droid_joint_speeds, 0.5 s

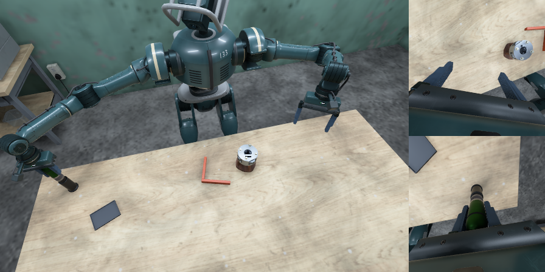R joints 50 77 -32 44 71 -97 -38, 345 -728 155, 0 -1 -100, 0 -100 1, 34. L joints 79 71 -59 110 93 -95 3, 444 327 267, 22 -15 -96, -57 -82 0, 104. Torso joints 359. Base. Camera 872 -152 907, -59 8 -80, 21 98 -5

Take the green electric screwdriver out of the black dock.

[0.46, -0.04, -0.01, -0.05, -0.32, -0.32, -0.07, 1.00, 0.00, 0.00, 0.00, 0.00, 0.00, 0.00, 0.00, 0.05, 0.000, 0.000, 0.000, 0.000]
